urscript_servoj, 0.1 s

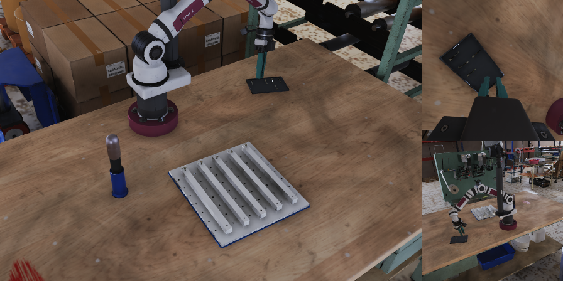R joints -93 55 74 -36 78 55, 32 444 57, 23 -22 -95, 37 -88 30, 14. Camera 1101 -553 968, -61 45 -65, 57 82 3
servoj([-1.6211, 0.9540, 1.2944, -0.6267, 1.3534, 0.9547])
rq_move(212)

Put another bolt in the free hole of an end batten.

servoj([-1.6620, 0.9948, 1.2319, -0.6989, 1.4482, 1.1183])
rq_move(202)
